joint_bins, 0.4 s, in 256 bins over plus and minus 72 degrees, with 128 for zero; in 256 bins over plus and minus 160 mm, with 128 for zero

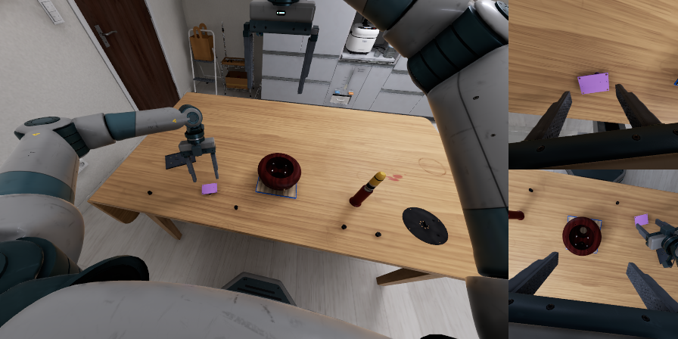R joints 104 3 -72 74 -81 112 -106, 606 57 1204, 0 0 -100, 0 100 0, 128. L joints 74 53 -88 100 -83 88 68, 511 308 834, -32 -13 -94, 37 -93 1, 83. Torso joints 704. Base. Camera 131 18 1423, 61 13 -78, 20 -98 0

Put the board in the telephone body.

128 128 128 128 128 128 128 255 126 132 125 147 106 119 145 165 128 128 128 128
